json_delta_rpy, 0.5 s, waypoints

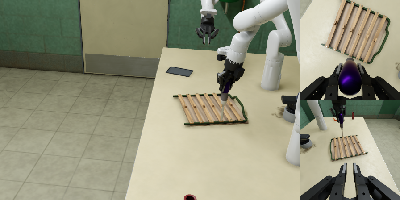R 437 -338 249, 0 83 -56, 100 0 0, 15. L 355 114 201, 12 -16 -98, -80 -60 0, 37. Camera 543 1535 884, 9 -87 -48, -99 -12 3

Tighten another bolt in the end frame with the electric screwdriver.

{"right": {"position": {"x": 0.0, "y": 0.0, "z": 0.1}}, "left": {"position": {"x": 41.0, "y": 32.3, "z": -6.7}, "rotation": {"roll": -10.0, "pitch": 12.5, "yaw": -0.7}, "grip": 0.00}}
